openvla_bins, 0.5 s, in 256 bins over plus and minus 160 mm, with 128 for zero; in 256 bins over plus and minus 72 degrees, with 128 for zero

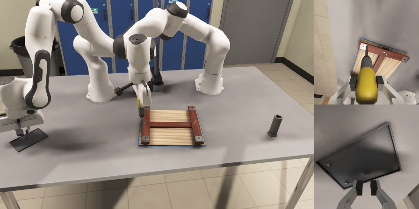R -647 134 1188, -2 84 54, -91 20 -35, 14. L -71 -16 1070, 0 83 56, -33 -53 78, 34. Camera 1576, 2 -84 -55

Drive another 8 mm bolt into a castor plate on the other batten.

127 138 136 128 127 127 33 128 136 132 128 128 128 1
